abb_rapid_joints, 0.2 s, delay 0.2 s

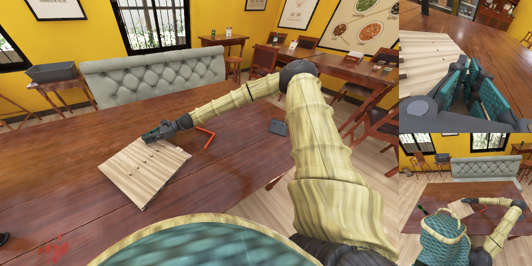R joints 108 28 52 108 41 -28 46, 657 157 55, -11 96 -25, 99 12 1, 6. Torso joints 459. Base. Camera 131 -17 552, 71 -14 -69, -20 -98 0
MoveAbsJ [107.8,28.2,51.6,108.4,40.8,-28.0,46.0], vmax, fine, tool0;
g_MoveTo 5.8;
Set_torso [458.8];
Set_base [0.0,0.0,0.0];

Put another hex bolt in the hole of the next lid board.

MoveAbsJ [108.9,28.1,51.1,108.6,40.9,-28.4,47.2], vmax, fine, tool0;
g_MoveTo 0.0;
